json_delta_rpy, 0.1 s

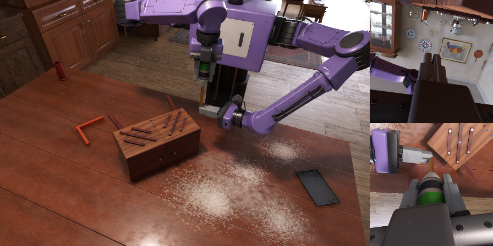R 425 3 372, 0 0 -100, 26 -97 0, 37. L 424 13 230, -10 -98 -14, 99 -10 0, 2. Base. Camera 1066 182 785, -68 -25 -69, -38 93 3

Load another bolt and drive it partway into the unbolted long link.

{"right": {"grip": 0.29}, "left": {"grip": 0.14}}
